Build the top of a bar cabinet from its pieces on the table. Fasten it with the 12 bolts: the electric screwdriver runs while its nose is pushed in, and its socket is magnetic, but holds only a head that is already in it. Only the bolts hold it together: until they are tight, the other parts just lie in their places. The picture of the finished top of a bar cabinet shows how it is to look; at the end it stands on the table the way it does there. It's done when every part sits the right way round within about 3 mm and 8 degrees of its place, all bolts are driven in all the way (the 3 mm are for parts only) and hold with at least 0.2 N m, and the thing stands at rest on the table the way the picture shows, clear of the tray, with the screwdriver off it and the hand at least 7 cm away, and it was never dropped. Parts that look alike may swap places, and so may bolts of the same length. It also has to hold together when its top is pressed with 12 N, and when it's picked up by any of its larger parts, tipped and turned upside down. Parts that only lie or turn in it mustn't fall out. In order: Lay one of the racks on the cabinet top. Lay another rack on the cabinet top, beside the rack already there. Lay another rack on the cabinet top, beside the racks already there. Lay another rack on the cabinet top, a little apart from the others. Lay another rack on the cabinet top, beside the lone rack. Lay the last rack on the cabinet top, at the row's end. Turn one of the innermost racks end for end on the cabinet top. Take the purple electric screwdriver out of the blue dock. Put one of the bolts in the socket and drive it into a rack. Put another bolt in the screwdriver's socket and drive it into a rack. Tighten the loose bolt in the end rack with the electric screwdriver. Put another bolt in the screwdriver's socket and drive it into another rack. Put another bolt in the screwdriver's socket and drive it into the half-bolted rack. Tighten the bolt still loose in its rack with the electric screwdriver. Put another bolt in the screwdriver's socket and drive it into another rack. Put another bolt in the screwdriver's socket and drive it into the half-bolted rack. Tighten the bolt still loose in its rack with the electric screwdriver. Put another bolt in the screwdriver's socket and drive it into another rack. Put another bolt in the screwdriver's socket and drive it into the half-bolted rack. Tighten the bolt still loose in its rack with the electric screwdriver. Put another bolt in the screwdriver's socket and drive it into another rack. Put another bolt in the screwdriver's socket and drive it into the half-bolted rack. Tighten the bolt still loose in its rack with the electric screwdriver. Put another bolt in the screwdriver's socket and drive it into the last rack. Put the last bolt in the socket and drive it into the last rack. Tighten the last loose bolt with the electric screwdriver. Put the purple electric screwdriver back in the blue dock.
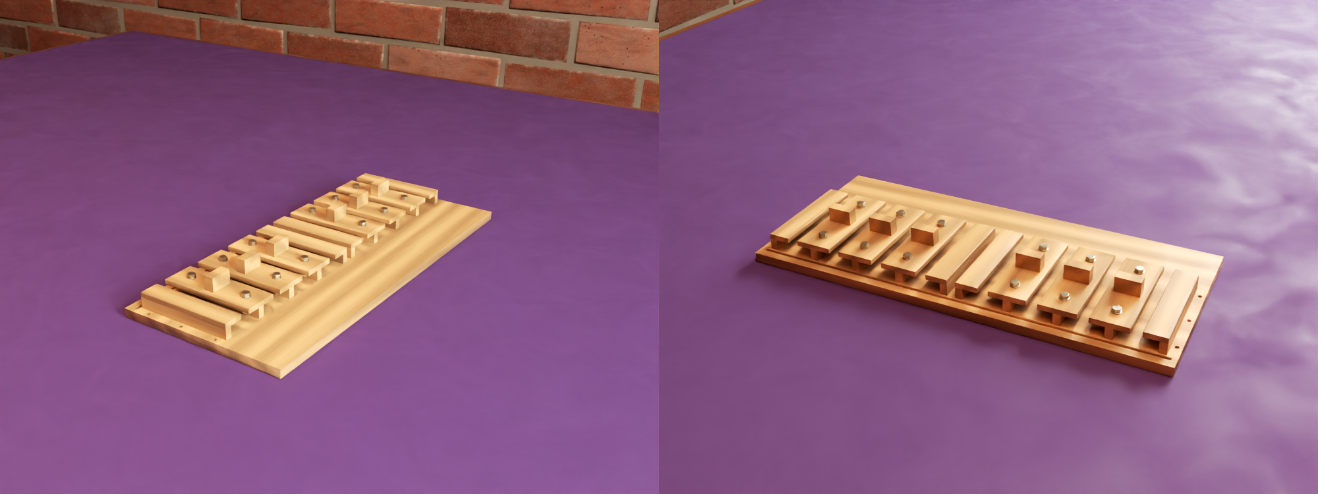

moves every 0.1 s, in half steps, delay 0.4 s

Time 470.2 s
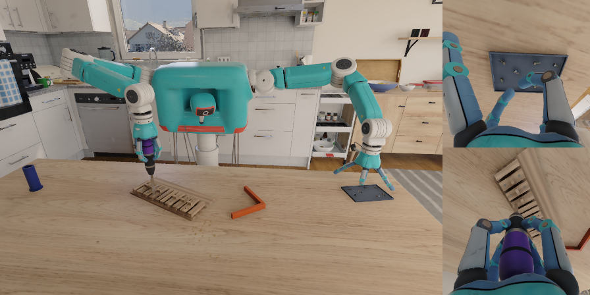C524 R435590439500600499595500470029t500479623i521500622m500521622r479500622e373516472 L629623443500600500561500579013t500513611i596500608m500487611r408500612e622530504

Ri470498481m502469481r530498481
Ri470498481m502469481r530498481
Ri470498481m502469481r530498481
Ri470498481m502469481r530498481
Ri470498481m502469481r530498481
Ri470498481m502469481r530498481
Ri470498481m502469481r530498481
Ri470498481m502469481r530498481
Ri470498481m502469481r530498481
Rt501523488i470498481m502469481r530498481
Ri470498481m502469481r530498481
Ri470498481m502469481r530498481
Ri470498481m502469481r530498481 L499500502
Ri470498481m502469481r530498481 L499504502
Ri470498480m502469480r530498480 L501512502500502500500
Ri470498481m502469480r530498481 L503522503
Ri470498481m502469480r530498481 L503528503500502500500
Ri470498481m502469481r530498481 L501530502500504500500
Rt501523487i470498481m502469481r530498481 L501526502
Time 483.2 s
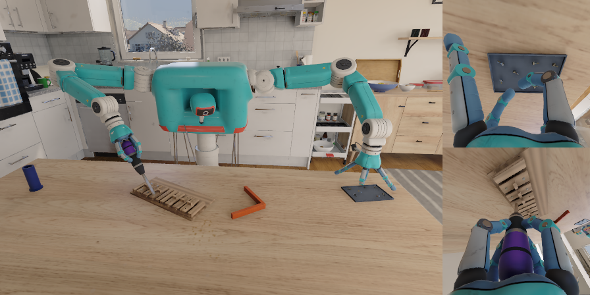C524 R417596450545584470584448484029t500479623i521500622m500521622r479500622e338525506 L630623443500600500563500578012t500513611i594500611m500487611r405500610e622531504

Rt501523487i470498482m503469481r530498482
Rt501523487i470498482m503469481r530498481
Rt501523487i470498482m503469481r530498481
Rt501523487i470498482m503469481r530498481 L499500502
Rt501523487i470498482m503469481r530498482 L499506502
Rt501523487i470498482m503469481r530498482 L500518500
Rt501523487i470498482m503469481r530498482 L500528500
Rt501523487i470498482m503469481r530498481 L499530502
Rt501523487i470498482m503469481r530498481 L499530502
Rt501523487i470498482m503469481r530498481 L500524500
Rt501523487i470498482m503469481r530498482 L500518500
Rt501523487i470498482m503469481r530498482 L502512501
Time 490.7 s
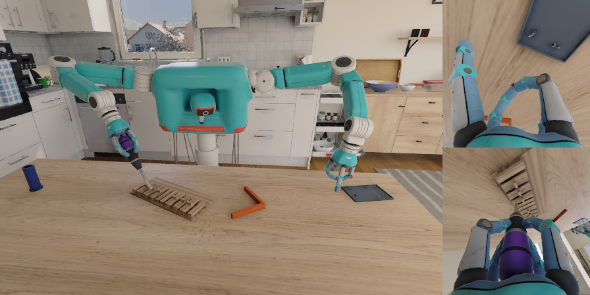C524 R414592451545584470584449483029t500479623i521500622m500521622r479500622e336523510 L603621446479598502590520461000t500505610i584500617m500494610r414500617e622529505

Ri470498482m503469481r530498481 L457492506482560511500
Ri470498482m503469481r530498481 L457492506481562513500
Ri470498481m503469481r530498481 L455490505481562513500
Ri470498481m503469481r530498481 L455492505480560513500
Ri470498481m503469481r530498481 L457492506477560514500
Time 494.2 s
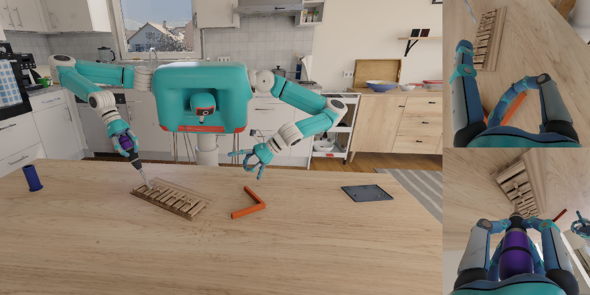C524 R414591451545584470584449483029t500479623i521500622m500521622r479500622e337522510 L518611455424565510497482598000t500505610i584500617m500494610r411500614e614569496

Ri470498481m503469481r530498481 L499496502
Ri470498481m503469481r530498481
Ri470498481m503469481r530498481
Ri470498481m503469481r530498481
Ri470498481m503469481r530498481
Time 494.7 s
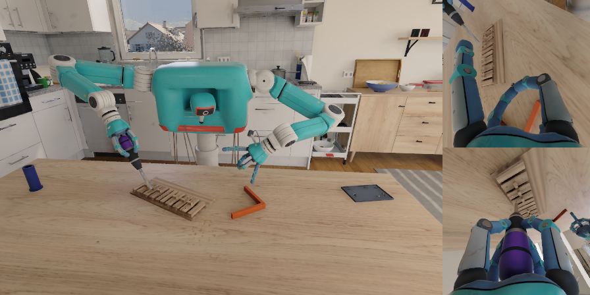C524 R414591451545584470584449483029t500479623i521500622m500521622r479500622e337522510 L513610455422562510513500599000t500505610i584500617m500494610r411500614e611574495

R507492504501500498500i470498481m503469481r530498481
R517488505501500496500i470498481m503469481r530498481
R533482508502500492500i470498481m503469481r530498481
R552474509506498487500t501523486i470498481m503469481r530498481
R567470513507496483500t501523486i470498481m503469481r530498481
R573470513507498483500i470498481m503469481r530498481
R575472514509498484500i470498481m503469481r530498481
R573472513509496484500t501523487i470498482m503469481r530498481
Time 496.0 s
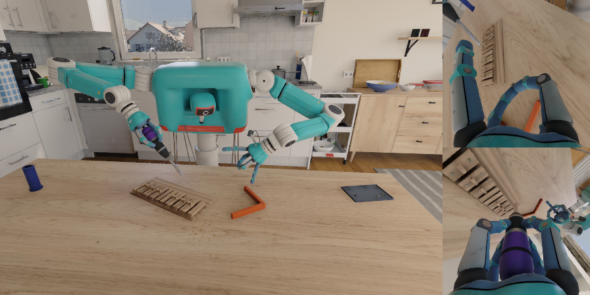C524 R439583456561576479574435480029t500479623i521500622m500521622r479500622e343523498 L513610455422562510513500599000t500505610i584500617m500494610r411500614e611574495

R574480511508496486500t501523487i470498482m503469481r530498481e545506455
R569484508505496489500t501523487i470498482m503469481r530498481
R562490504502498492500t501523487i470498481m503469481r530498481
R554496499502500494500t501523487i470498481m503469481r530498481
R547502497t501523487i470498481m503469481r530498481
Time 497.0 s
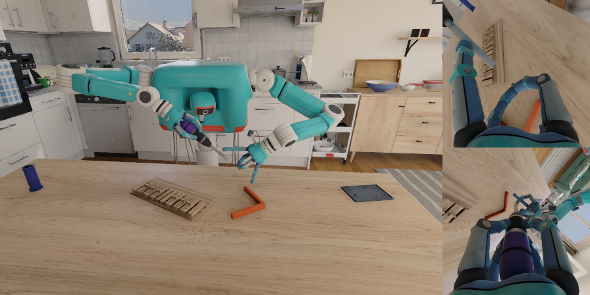C524 R476578459576564491560425475029t500479623i520500622m500521622r479500622e364528475 L513610455422562510513500599000t500505611i584500617m500494610r411500614e611574495

R501498502t501523487i470498481m503469481r530498481
R501496502t501523487i470498481m503469481r530498481
Rt501523487i470498481m503469481r530498481e502492499
Rt501523487i470498481m503469481r530498481
Rt501523487i470498481m503469481r530498481
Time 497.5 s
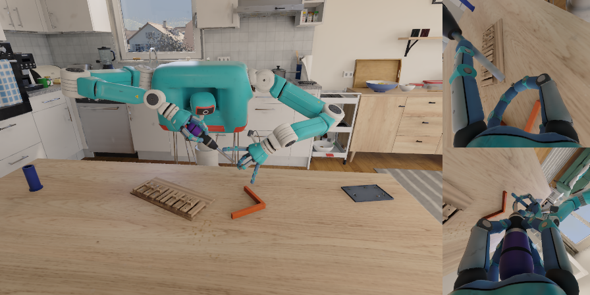C524 R480580458576564490560424475029t500479623i520500622m500521622r479500622e369531471 L513610455422562510513500599000t500505611i584500617m500494610r411500614e611574495

Rt501523487i470498481m503469481r530498481
Ri470498481m503469481r530498481
Ri470498481m503469481r530498481
Ri470498481m503469481r530498481
Ri470498481m503469481r530498481
Ri470498481m503469481r530498481
Ri470498481m503469481r530498481 Lt500499499
Ri470498481m503469481r530498481
Ri470498481m503469481r530498481
Ri470498481m503469481r530498481
Ri470498481m503469481r530498481
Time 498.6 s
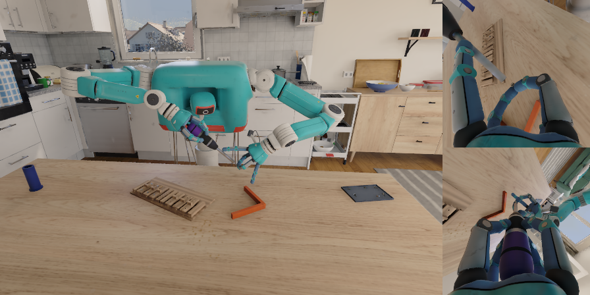C524 R480580458576564490560424475029t500479623i520500622m500521622r479500622e369530471 L513610455422562510513500599000t500505611i584500617m500494610r411500614e611574495

Ri470498481m503469481r530498481
Ri470498482m503469481r530498481
Ri470498482m503469481r530498481
Ri470498481m503469481r530498481
R501496502i470498481m503469481r530498481
R503500503i470498481m503469481r530498481
R505502504i470498481m503469481r530498481 Lm500503498
R505504504i470498481m503469481r530498481
R507504504i470498481m503469481r530498481 L501494502
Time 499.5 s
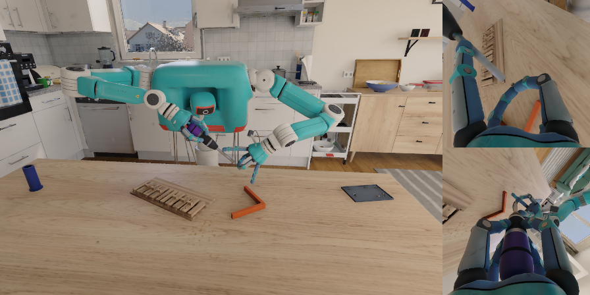C524 R480580458576564490560424475029t500479623i520500622m500521622r479500622e369530471 L513610455422562510513500599000t500505610i584500617m500494610r411500614e611574495

R505502504i470498481m503469481r530498481
R505500504i470498481m502469481r530498481
R504498501498498499500i470498482m502469481r530498481
R501496502494494500500i470498481m502469481r530498481
R501496504487490502500i470498481m502469481r530498481
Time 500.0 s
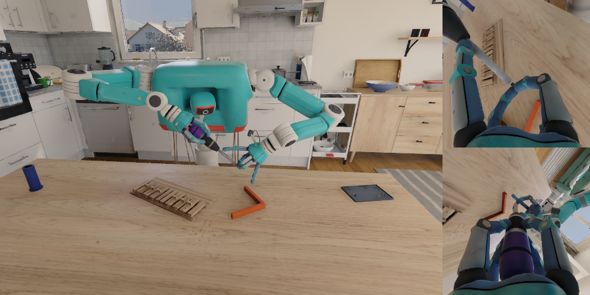C524 R482582459576564491560424475029t500479623i520500622m500521622r479500622e371532470 L513610455422562510513500599000t500505610i584500617m500495610r411500614e611574495

R501496504485488502500i470498481m502469481r530498481
R501494502485488502500i470498481m502469481r530498481
R501494498485488502500i470498481m502469481r530498481
R501496498485488502500i470498481m502469481r530498481
R500496500485486502500i470498482m502469481r530498481
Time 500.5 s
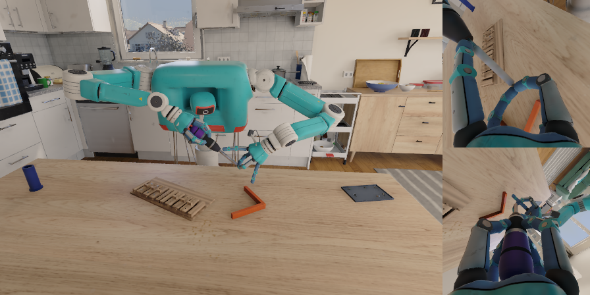C524 R483583459576564490562424483029t500479623i520500622m500521622r479500622e372532469 L513610455422562510513500599000t500505610i584500617m500495610r411500614e611574495

R500496500485486502500i470498482m502469481r530498481
R499498502485488502500i470498481m502469481r530498481
R499498504489492501500i470498481m502469481r530498481
R499496504506506500500i470498481m502469481r530498481
R499494502524522497500i470498481m502469481r530498481
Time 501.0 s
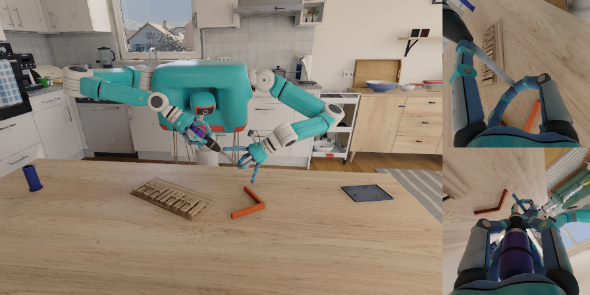C524 R483582459576564491564424501029t500479623i520500622m500521622r479500622e372530469 L513610455422562510513500599000t500505610i584500617m500494610r411500614e611574495

R501496502537532496500i470498481m502469481r530498481 Lm500504497
R501496502543536494500i470498481m502469481r530498481
R502496501545538495500i470498481m502469481r530498481
R500496500545540495500i470498481m502469481r530498481
R499496502543540494500i471498481m502469481r530498481e498522501
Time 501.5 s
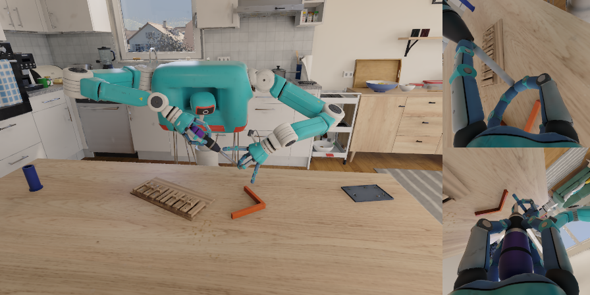C524 R483583459576564490564423493029t500479623i520500622m500521622r479500622e372531469 L513610455422562510513500599000t500505610i584500617m500494611r411500614e611574495

R501496502535532494500i471498482m502469481r530498481
R504494501508506500500i471498482m502469481r530498481
R504492501479480506500i471498482m502469481r530498481 L500496500
R504492501460466509500i471498482m502469481r530498481
R504492501454460507500i471498482m502469481r530498481
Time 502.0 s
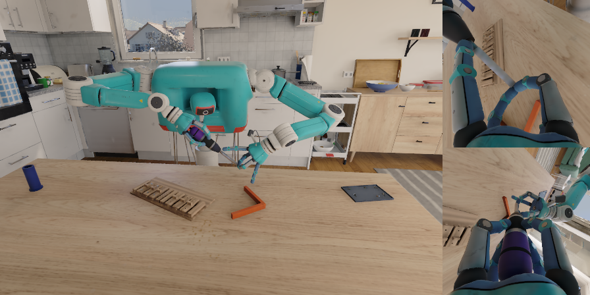C524 R483583459576564490548434442029t500479623i520500622m500521622r479500622e371538470 L513610455422562510513500599000t500505610i584500617m500494611r411500614e611574495

R504490501453458509500i471498482m502469481r530498481
R504490501453458509500i471498482m502469481r530498481 Lm500503498
R504492501455458510500i471498482m502469481r530498481e516460496 Lt500498499
R502492501460462507500i471498482m502469481r530498481 L499498502t500498499
R501492502480482505500i471498482m502469481r530498481 L499496502
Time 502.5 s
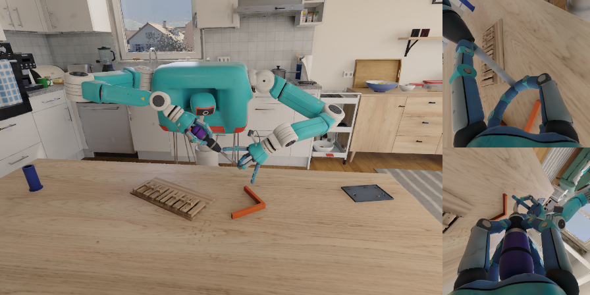C524 R484582459575566490562426473029t500479623i520500622m500521622r479500622e373534469 L513610455422562510513500599000t500506611i584500617m500495610r411500614e611574495

R499496504504504501500i471498482m502469481r530498481
R498490501521520498500i471498482m502469481r530498481
R496492501531528494500i471498482m502469481r530498481 L499498502
R493492502529528492500i471498482m502469481r530498481
R488492505526524491500i471498481m502469480r530498480
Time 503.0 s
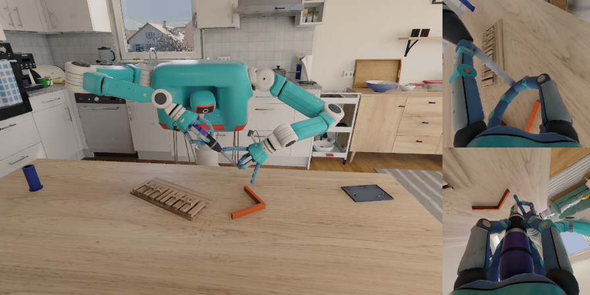C524 R485582459572568491569429512029t500479623i520500622m500521622r479500622e376526468 L513610455422561510513500599000t500505610i584500617m500496610r411500614e611573495

R482492503517518491500i471498481m502469480r530498480 L500494500
R481492501511512491500i471498481m502469480r530498480
R485488500i471498482m502469481r530498481
R492486500i471498481m502469480r530498481 L501498502
Ri471498482m502469480r530498481
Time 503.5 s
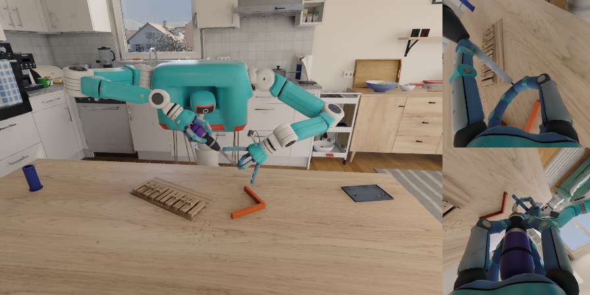C524 R483581459574566491564426480029t500479623i520500622m500521622r479500622e373530469 L513610455422562510513500599000t500505610i585500617m500496610r411500614e611573495

R500494500i471498482m502469480r530498481 L499498502
Ri471498482m502469480r530498481
Ri471498482m502469480r530498481
Ri471498482m502469480r530498481
Ri471498482m502469480r530498481
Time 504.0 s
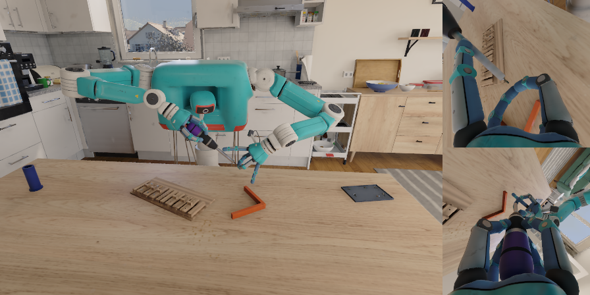C524 R480579458576564490561425475029t500479623i520500622m500521622r479500622e369530471 L513610455422562510513500599000t500505610i585500617m500496610r411500614e611573495

Ri471498482m502469480r530498481
Ri471498482m502469480r530498481
Ri471498482m502469480r530498481
Ri471498482m502469480r530498481
Ri471498482m502469480r530498481
Ri471498482m502469480r530498481
R497496503i471498482m502469480r530498481 L501496502m500502499
R491498503i471498482m502469480r530498481 L506492502t500502500i504500497m500499500r498500498
R480500503i471498482m502469480r530498481 L515486500t500506501i509500493m500494501r496500497
R468496501502500507500i471498482m502469480r530498481 L523480499t500508501i510500492m500491502
R456492500502500515500i471498482m502469480r530498481 L532478497505496497500i509500493
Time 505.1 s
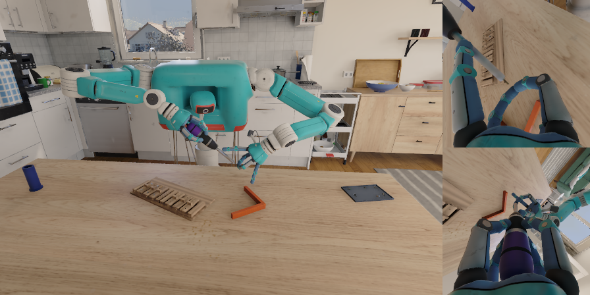C524 R480580458576564490561425475029t500479623i520500622m500521622r479500622e369530471 L513610455422562510513500599000t500505610i585500617m500496610r411500614e611573495

R450484494503500526500i471498482m502469480r530498481 L547484497515486492500m500495501r497500497
R445480490505500533500i471498482m502469480r530498481 L557492498525476486500r497500497
R448478487504500537500i471498482m502469480r530498481 L565500498533468480500r497500497
R450480487504500537500i471498482m502469480r530498481 L570506498540462476500r498500498
R450484485506500537500i471498482m502469480r530498481 L572508496541458474500r498500498
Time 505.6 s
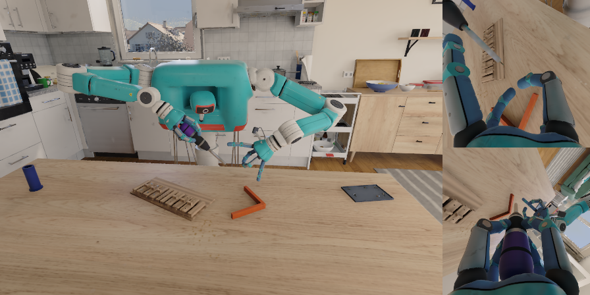C524 R472580458571570491566430474029t500479623i520500622m500521622r479500622e365527474 L519606454423563510510497599011t500512611i595500610m500488611r408500612e614570497

R452486486506500537500i471498482m502469480r530498481 L573510494538456476500
R456488487503500538500i471498482m502469480r530498481 L572508496536454477500
R456492487503500538500i471498482m502469480r530498481e528462496 L572508496536452477500
R456496487504502537500i471498482m502469480r530498481 L572508496534452477500
R458502486504502535500i471498482m502469480r530498481 L572508496532450476500
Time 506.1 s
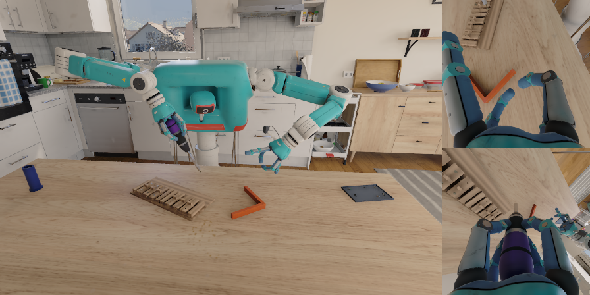C524 R457577454544590495586457471029t500479623i520500622m500521622r479500622e365514476 L537608453433574509474466591013t500513611i596500608m500487611r409500613e620556501

R464508489505500533500i471498482m502469480r530498481 L572508496530450476500
R471512492504500528500i471498482m502469480r530498481 L574508497530448477500
R483520495501500517500i471498482m502469480r530498481 L574510497528446477500
R492522498500500508500i471498482m502469480r530498481 L574510497525446478500
R498516501i471498482m502469480r530498481 L572508496523446478500
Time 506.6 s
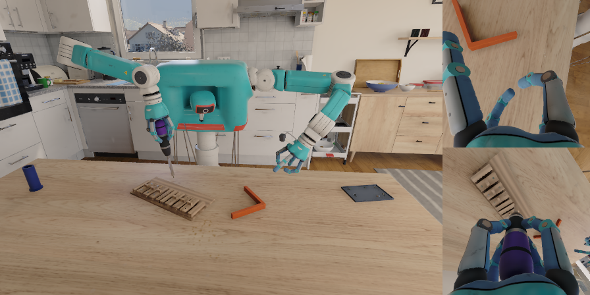C524 R445577450511599499595489470029t500479623i520500622m500521622r479500622e372507475 L557612452447584506431452555013t500513611i596500608m500487611r410500614e623542505

R501508502i471498482m502469480r530498481 L572508496521446477500
Ri471498482m502469480r530498481 L572508496519444478500
Ri471498482m502469480r530498481 L572508496517442478500
Ri471498482m502469480r530498481 L572510496514442479500
Ri471498482m502469480r530498481 L572510496513442479500
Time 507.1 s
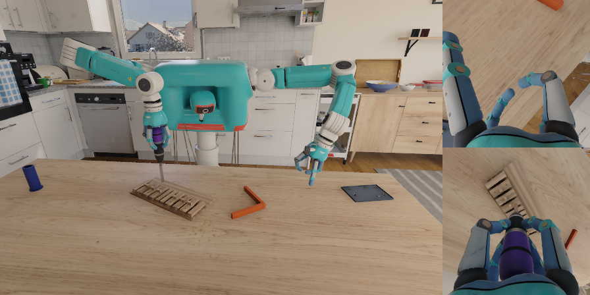C524 R441583449500600500595500470029t500479623i520500622m500521622r479500622e376508472 L577615450462592505408462502013t500513611i596500608m500487611r410500614e623533507

Ri471498482m502469480r530498481 L572510496511442478500
Ri471498482m502469480r530498481 L571510498508442479500
Ri471498482m502469480r530498481 L572510496506440481500
Ri471498482m502469480r530498481 L571508498506440481500
Ri471498482m502469480r530498481 L568508497504442480500
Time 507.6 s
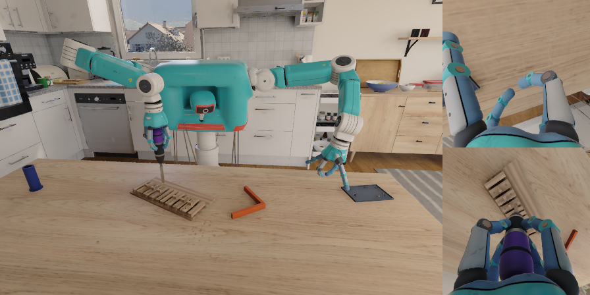C524 R441584449500600500595500470029t500479623i520500622m500521622r479500622e376508472 L597619449479598503416483449013t500513611i596500608m500487611r410500614e623528507

Ri471498482m502469480r530498481 L561508497501448484500
Ri471498482m502469480r530498481 L544506500500464487500
Ri471498482m502469480r530498481 L527502502498478491500
Ri471498482m502469480r530498481 L513498500499490496500
Ri471498482m502469480r530498481
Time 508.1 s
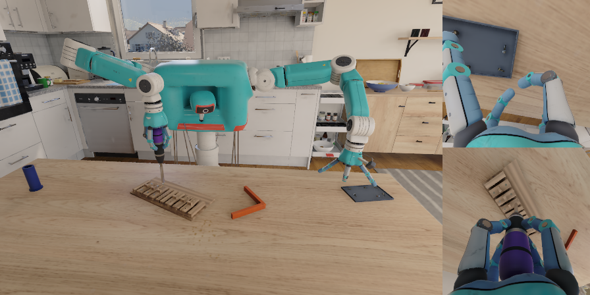C524 R441584449500600500595500470029t500479623i520500622m500521622r479500622e376508472 L616622448495600501453498412013t500513611i596500608m500487611r410500614e623528508

Ri471498482m502469480r530498481
Ri471498482m502469480r530498481
Ri471498482m502469480r530498481
Ri471498482m502469480r530498481
Ri471498482m502469480r530498481
Ri471498482m502469480r530498481
Ri471498482m502469480r530498481
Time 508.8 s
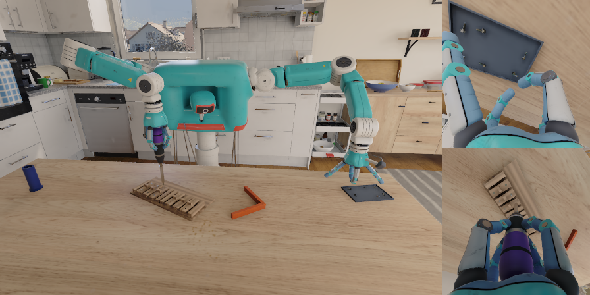C524 R441584449500600500595500470029t500479623i520500622m500521622r479500622e376508472 L622623447500600500467500406013t500513611i596500608m500487611r410500614e623529508

Ri471498482m502468480r530498481
Ri471498482m502468480r530498481
Ri471498482m502468480r530498481
Ri471498482m502468480r530498481
Ri471498482m502468480r530498481
Ri471498482m502468480r530498481
Ri471498482m502468480r530498481
Ri471498482m502468480r530498481
Ri471498482m502468480r530498481
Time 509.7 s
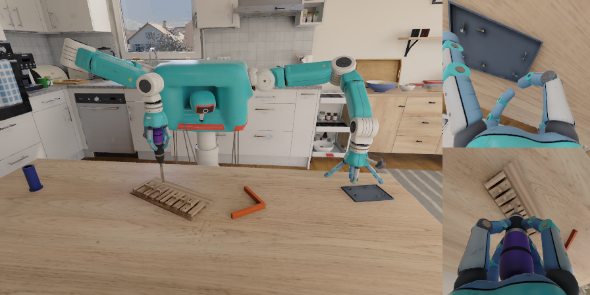C524 R441584449500600500595500470029t500479623i520500622m500521622r479500622e376508472 L622623447500600500467500406013t500513611i596500608m500487611r410500614e623529508

Ri471498482m502468480r530498481
Ri471498482m502468480r530498481
Ri471498482m502468480r530498481
Ri471498482m502468480r530498481
Ri471498482m502468480r530498481
Ri471498482m502468480r530498481
Ri471498482m502468480r530498481
Ri471498482m502468480r530498481
Ri471498482m502468480r530498481
Ri471498482m502468480r530498481
Ri471498482m502468480r530498481
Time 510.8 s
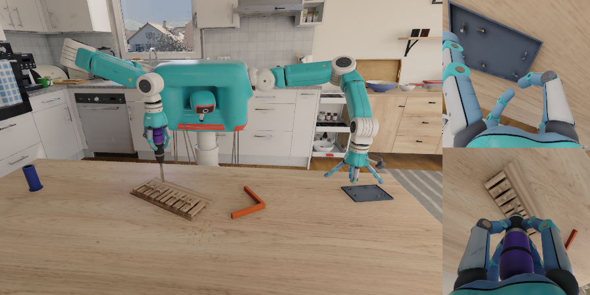C524 R441584449500600500595500470029t500479623i520500622m500521622r479500622e376508472 L622623447500600500467500406013t500513611i596500608m500487611r410500614e623529508

Ri471498482m502468480r530498481
Ri471498482m502468480r530498481
Ri471498482m502468480r530498481
Ri471498482m502468480r530498481
R500498500i471498482m502468480r530498481
R500502500i471498482m502468480r530498481
R500504500i471498482m502468480r530498481
R502504501i471498482m502468480r530498481
R502506501i471498482m502468480r530498481
R501506502i471498482m502468480r530498481
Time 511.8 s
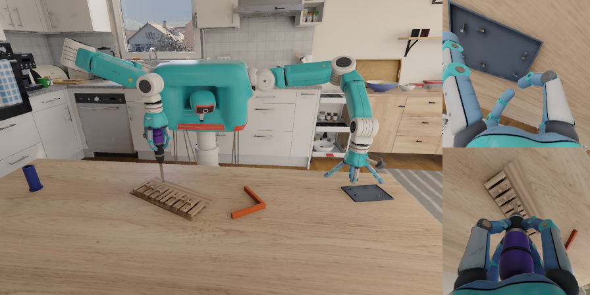C524 R441584449500600500595500470029t500479623i520500622m500521622r479500622e376508472 L622623447500600500467500406013t500513611i596500608m500487611r410500614e623529508

R499504502i471498482m502468480r530498481
R499502502i471498482m502468480r530498481
R500502500i471498482m502468480r530498481e504496499
Ri471498482m502468480r530498481
R501498502i471498482m502468480r530498481
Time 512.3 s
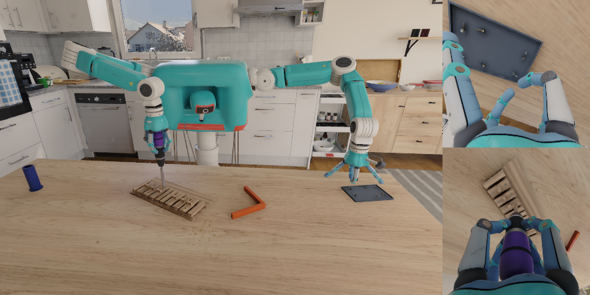C524 R442587449500600500595500470029t500479623i520500622m500521622r479500622e377510471 L622623447500600500467500406013t500513611i596500608m500487611r410500614e623529508

Ri471498482m502468479r530498480
R499500502i471498482m502468479r530498480
Ri471498482m502468479r530498481
R499498502i471498482m502468480r530498481
R501498502i471498482m502468479r530498481
